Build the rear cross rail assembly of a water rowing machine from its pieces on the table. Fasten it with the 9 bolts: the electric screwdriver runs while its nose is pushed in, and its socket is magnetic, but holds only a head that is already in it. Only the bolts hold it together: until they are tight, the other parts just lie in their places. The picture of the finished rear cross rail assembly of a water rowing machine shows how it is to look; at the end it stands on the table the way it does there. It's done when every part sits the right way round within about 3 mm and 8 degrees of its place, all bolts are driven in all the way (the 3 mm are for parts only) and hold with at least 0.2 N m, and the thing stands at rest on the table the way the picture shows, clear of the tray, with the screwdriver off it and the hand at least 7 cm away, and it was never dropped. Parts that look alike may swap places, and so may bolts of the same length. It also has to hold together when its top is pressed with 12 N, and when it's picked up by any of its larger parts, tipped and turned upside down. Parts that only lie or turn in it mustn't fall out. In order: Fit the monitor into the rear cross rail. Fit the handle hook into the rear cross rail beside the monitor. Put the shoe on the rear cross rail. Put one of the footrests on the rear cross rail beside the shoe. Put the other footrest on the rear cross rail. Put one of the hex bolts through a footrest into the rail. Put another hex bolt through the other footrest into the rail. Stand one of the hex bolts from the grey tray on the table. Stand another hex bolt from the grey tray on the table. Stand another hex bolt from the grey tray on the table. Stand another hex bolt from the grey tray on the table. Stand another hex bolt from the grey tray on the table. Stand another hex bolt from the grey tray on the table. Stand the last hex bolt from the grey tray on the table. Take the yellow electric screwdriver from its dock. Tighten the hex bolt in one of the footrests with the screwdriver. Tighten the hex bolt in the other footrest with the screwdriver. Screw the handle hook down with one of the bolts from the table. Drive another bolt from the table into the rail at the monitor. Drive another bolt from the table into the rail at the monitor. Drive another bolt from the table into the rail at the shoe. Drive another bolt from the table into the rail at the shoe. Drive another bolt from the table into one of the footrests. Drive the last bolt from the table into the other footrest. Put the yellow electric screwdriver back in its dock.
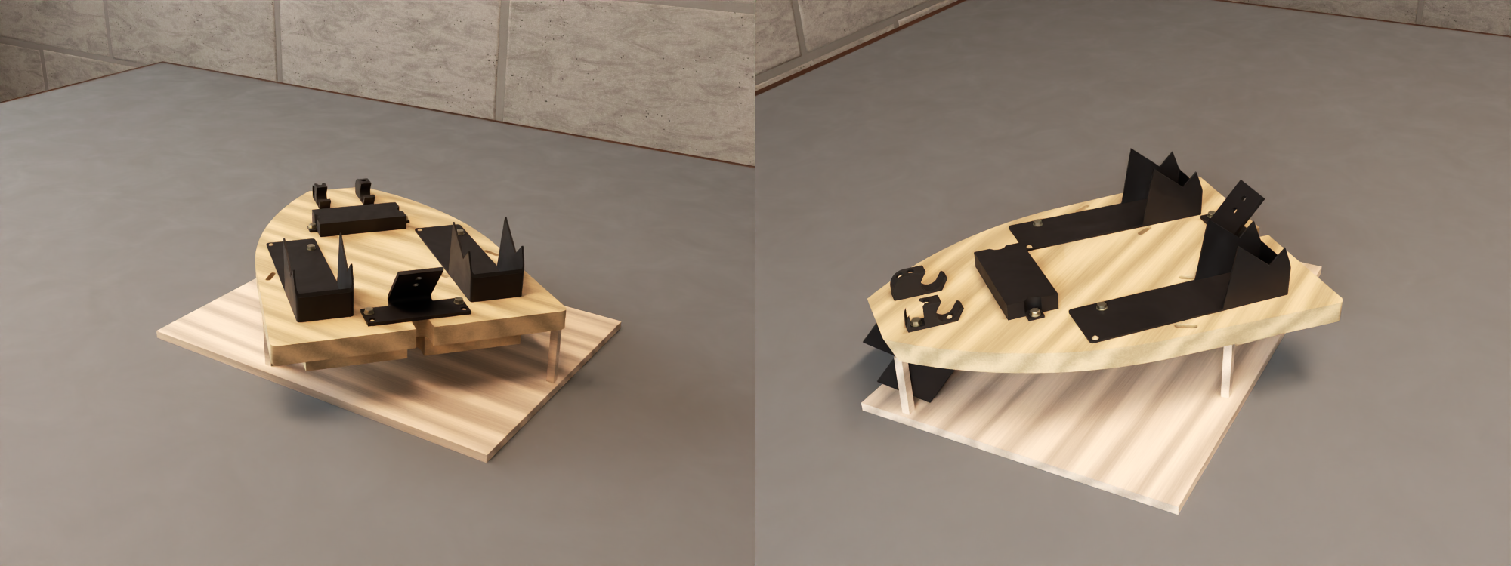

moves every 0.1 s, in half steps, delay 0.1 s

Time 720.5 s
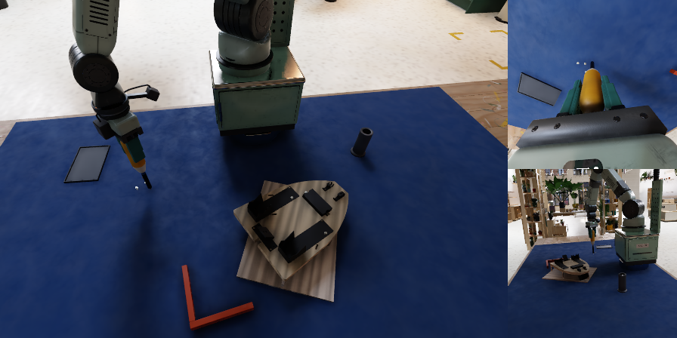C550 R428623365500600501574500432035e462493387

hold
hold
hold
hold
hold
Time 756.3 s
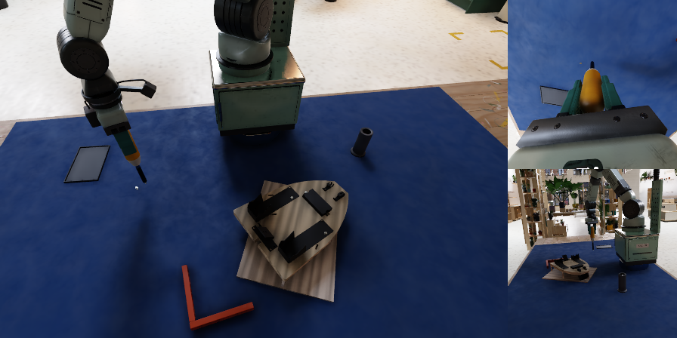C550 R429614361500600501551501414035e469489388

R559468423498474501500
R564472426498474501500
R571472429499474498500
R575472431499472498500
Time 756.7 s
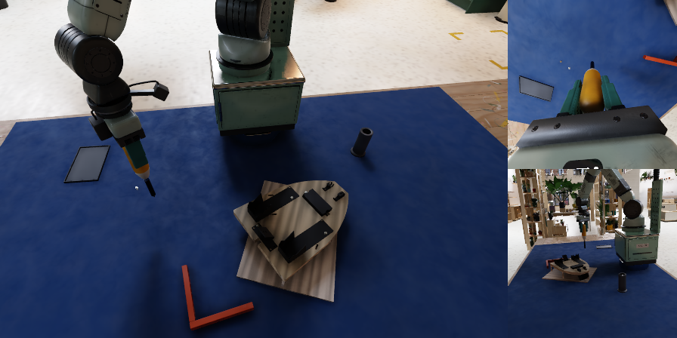C550 R442607345499600501567501426035e478488385

R577472437500474500500
R578472441500474500500
R581472444499474498500
R583472447499474498500
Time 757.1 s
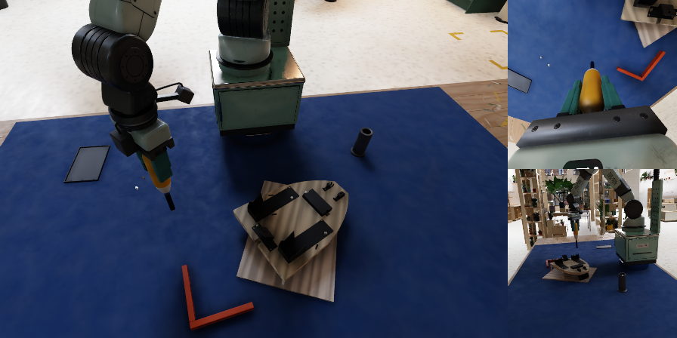C550 R460601330500600501582501442035e486487384

R588472451500476500500
R591474457500476500500
R591476461497476500500
R590476465497476500500
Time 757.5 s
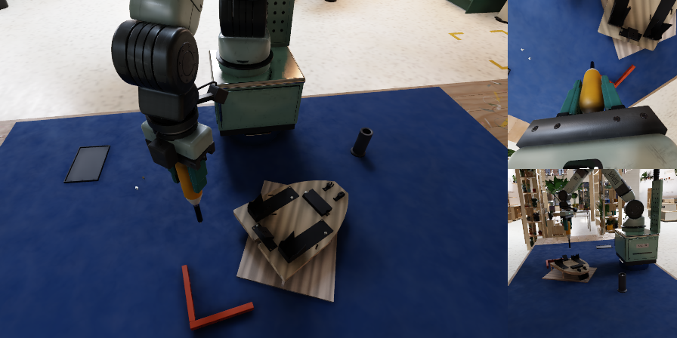C550 R477596321500600500590501456035e494487384

R593476470500476500500
R596478473500476500500
R598482479500476500500
R594486484500478500500
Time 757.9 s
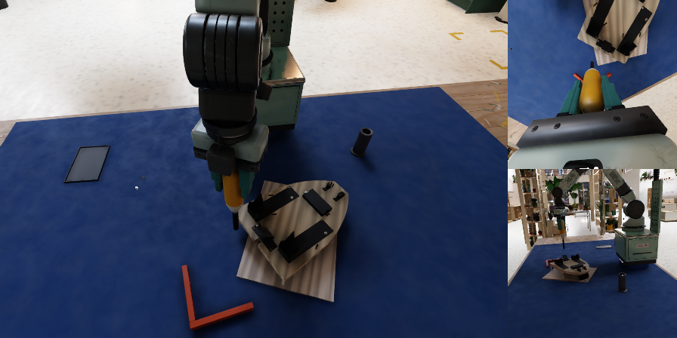C550 R498592315499600500596501473035e501488383

R583510488499480498500
R555542492499486498500
R529560498
R510554500
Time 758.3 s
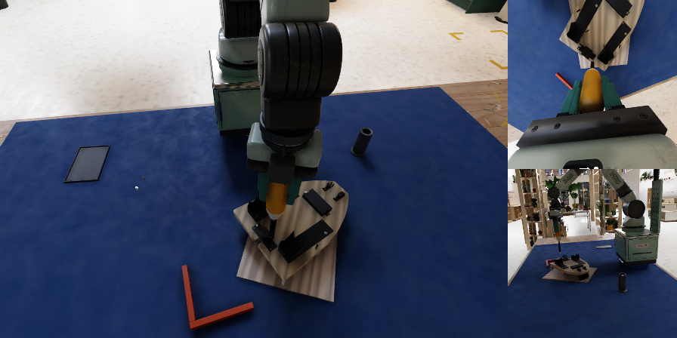C550 R513597313500600499599500485035e506491379

R500538500
R498522501
R498510501
R500504500
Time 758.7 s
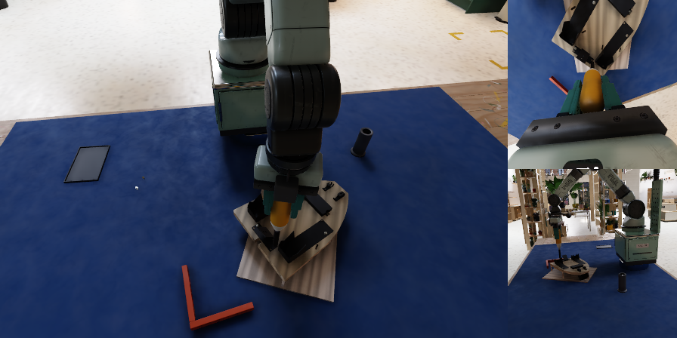C550 R513604313500600499599500485035e506494376

R500502500
hold
hold
hold
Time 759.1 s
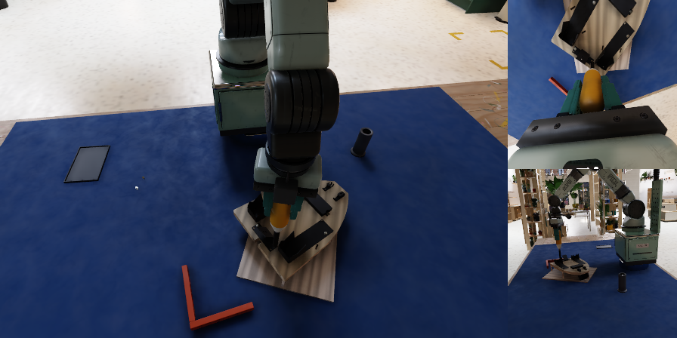C550 R513605313500600499599500485035e507494376

hold
hold
hold
hold
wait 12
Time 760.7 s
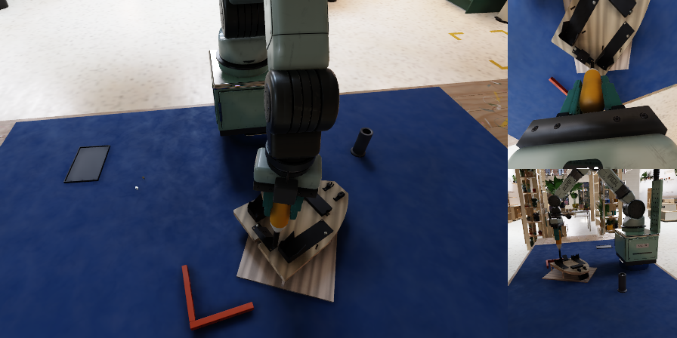C550 R513605313500600499599500485035e507494376

hold
hold
hold
hold
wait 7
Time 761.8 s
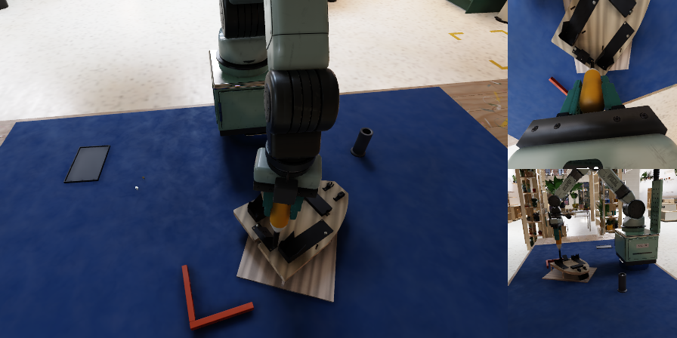C550 R513605313500600499599500485035e507494376

hold
hold
hold
hold
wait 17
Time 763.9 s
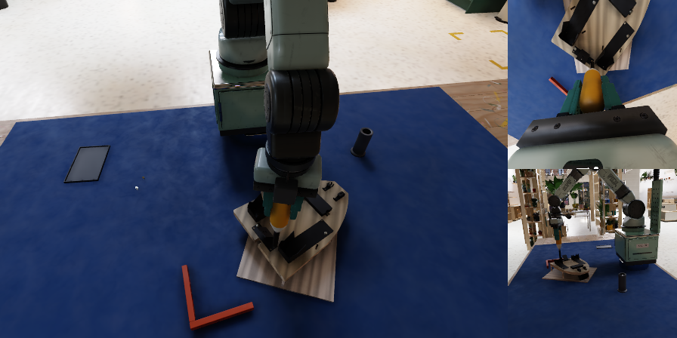C550 R513605313500600499599500485035e507494376

hold
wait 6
R497500500503500500500
R497502500504500499500
hold
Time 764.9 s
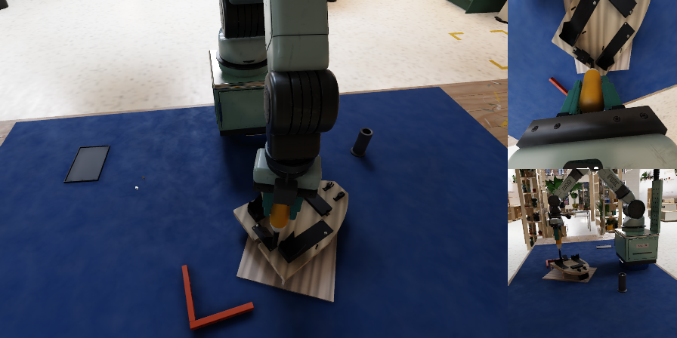C550 R513606313500600501599500485035e506495375

R500498500
hold
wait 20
R500500500
R500502500
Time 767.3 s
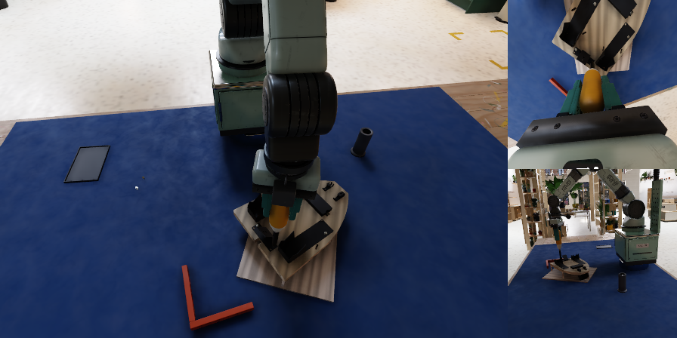C550 R513606313500600501599500485035e506495375

R500504500
R500504500
R500504500
hold
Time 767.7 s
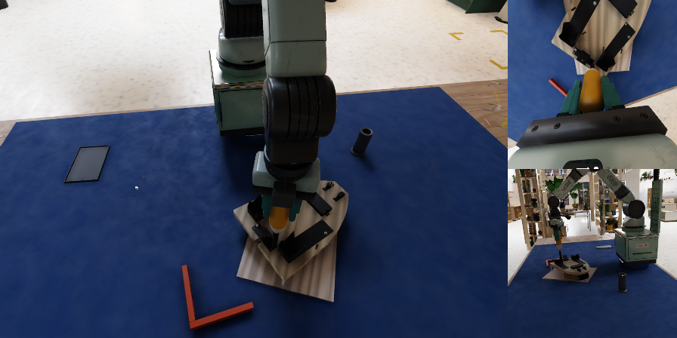C550 R513607313500600501599500485035e506495374

R500500500
R500500500
hold
hold
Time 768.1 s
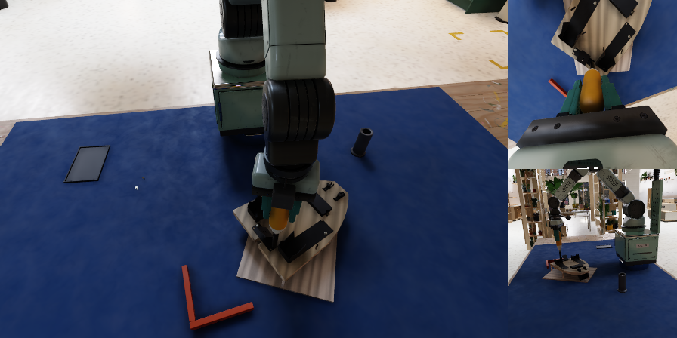C550 R513607313500600501599500485035e506496374

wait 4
R500502500
R500506500
R500508500
R500510500
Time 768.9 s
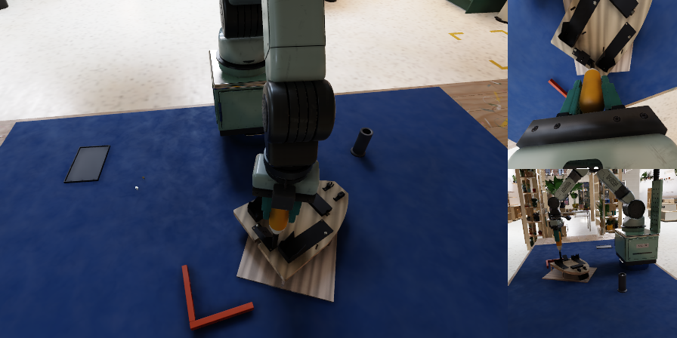C550 R513608313500600502599500485035e506496373

hold
hold
hold
R500508500
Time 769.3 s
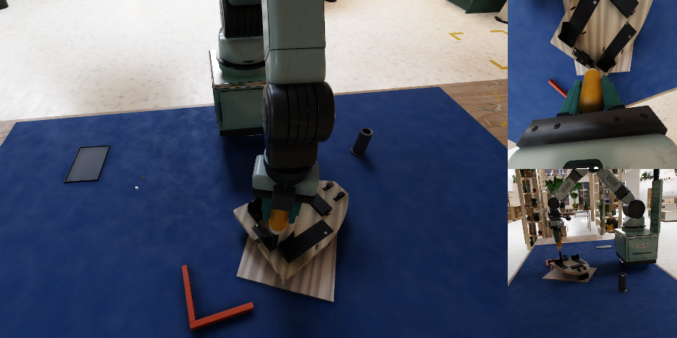C550 R513608313500600502599500485035e506496373

hold
hold
R500508500
hold
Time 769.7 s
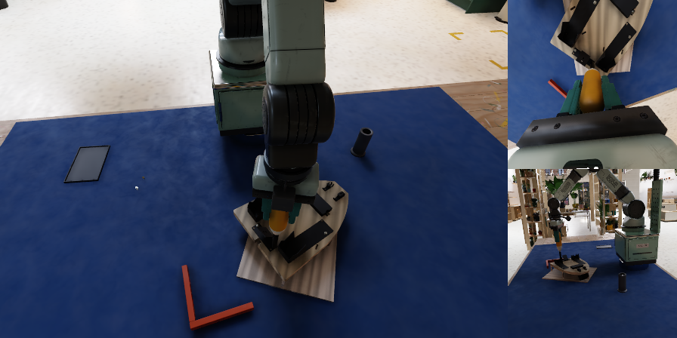C550 R513609313500600502599500485035e506496373

hold
hold
R500508500
hold
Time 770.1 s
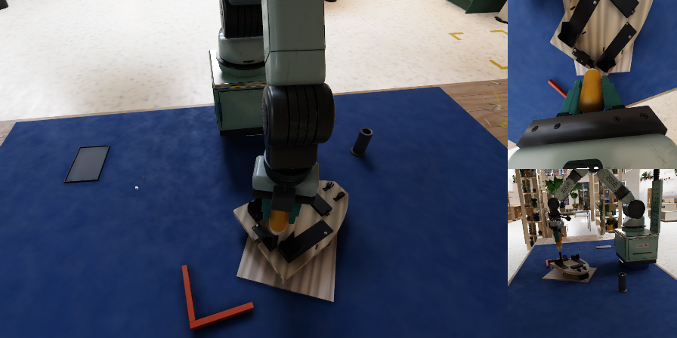C550 R513609313500600502599500485035e506496373

hold
R500508500
hold
hold
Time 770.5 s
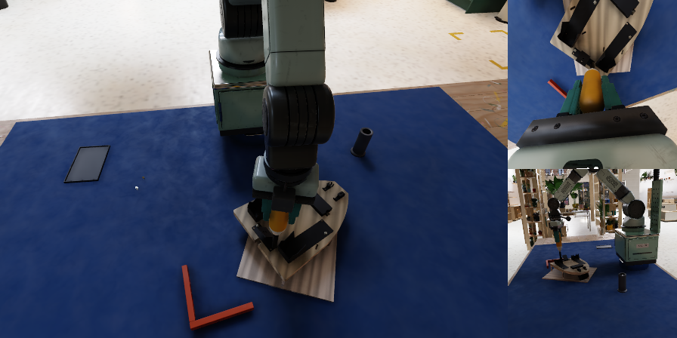C550 R513609313500600502599500485035e506496373

R500508500
hold
hold
hold
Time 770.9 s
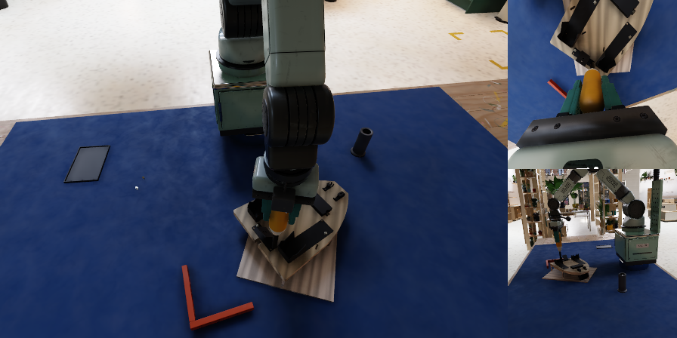C550 R513609313500600502599500485035e506496373

R500508500
hold
hold
R500508500
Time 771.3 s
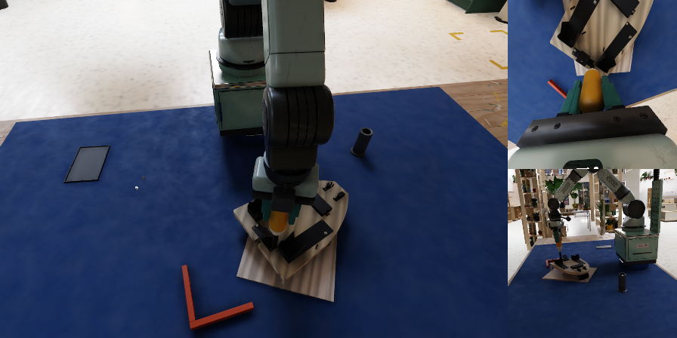C550 R513609313500600502599500485035e506497373

hold
hold
hold
R500508500
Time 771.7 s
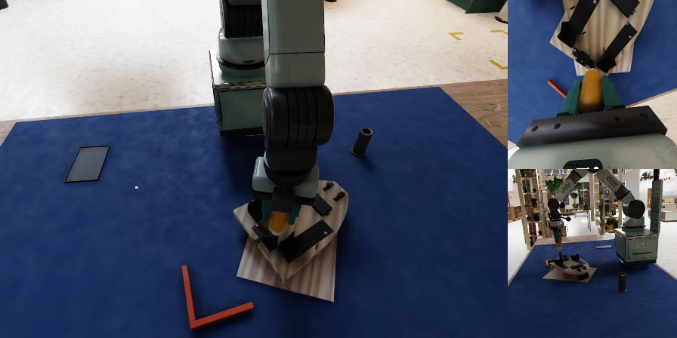C550 R513609313500600502599500485035e506497373

hold
hold
hold
R500508500
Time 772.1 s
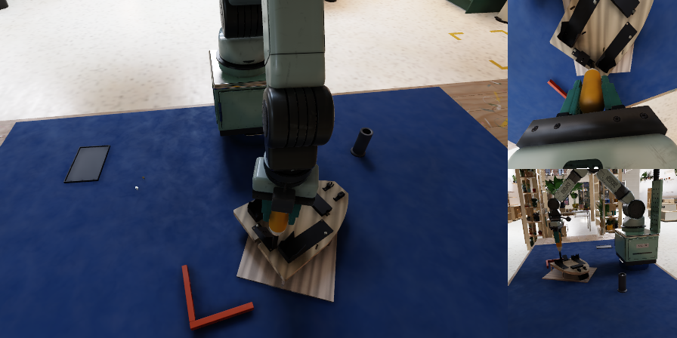C550 R513609313500600502599500485035e506497373

hold
hold
R498508501
hold
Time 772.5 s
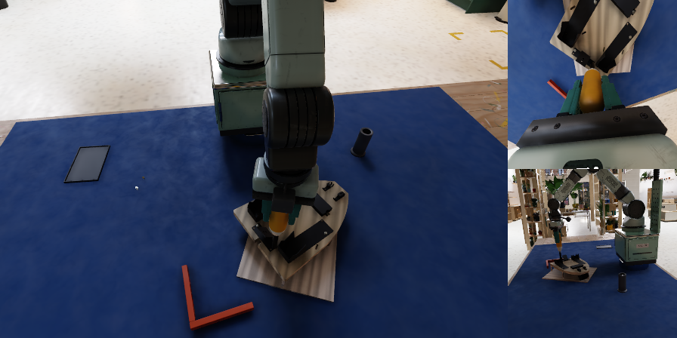C550 R513610313500600502599500485035e506497373

hold
hold
R500508500
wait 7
R500506500
R500502500498496501500
R498498501498492501500
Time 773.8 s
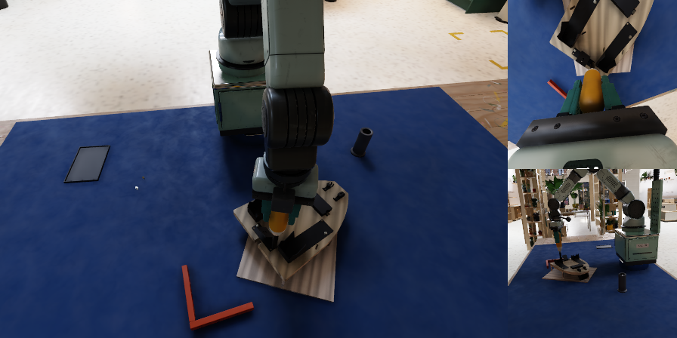C550 R513609313500600502599500485035e506496373

R498496501
R500494500
R500490500500500500500
R499484498
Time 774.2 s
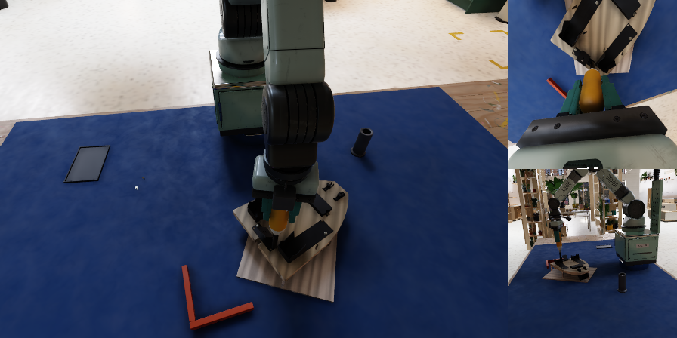C550 R513608313500600501599500488035e506496373

R500478500
R500476500
R500472500
R500472500
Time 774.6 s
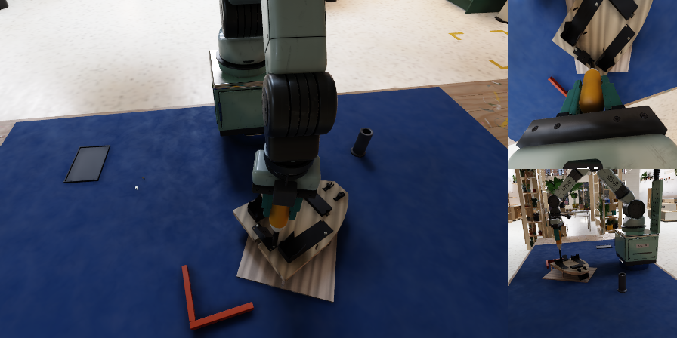C550 R513603313500600501599500488035e506494376

R500474500
R500480500
R502484499
R500490500
